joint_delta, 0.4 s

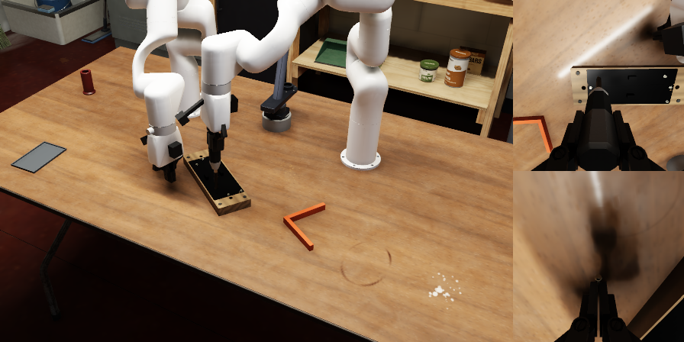R joints 20 14 7 136 1 28 131, 455 -123 40, 2 5 -100, -97 26 0, 2. L joints 54 2 -18 119 1 56 -1, 453 45 210, 5 -4 -100, -59 -81 0, 30. Camera 1548 773 1049, -71 -39 -58, -48 88 0

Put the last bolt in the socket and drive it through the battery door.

R499496500500501506499498 L500499500499500501500470
